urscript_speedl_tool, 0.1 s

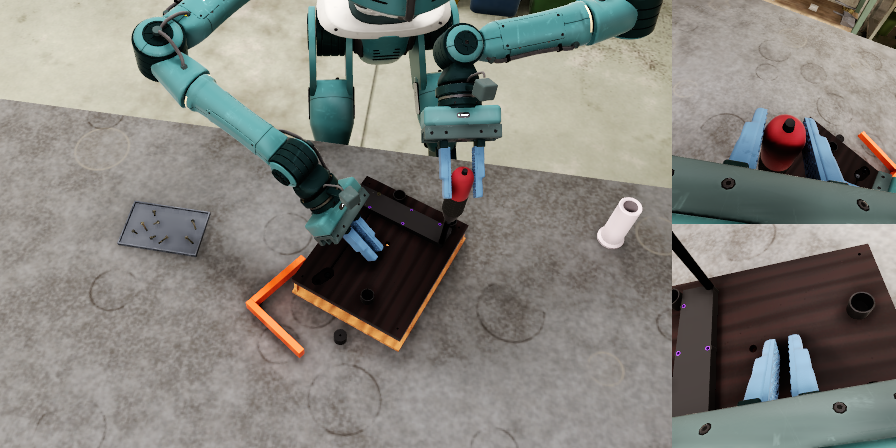R 66 1004 593, 62 70 -35, -49 -1 -87, 11. L 189 817 584, 3 54 -84, -100 1 -3, 34. Base. Camera 1830, 0 84 54, 100 0 0

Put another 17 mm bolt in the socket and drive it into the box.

speedl(in_tool([0.000, 0.000, 0.000, 0.00, 0.00, 0.00]), a=5) # right
rq_move(229) # right
speedl(in_tool([-0.001, 0.016, -0.012, 0.02, 0.04, 0.04]), a=5) # left
rq_move(232) # left
set_base([0.000, 0.000, 0.00])
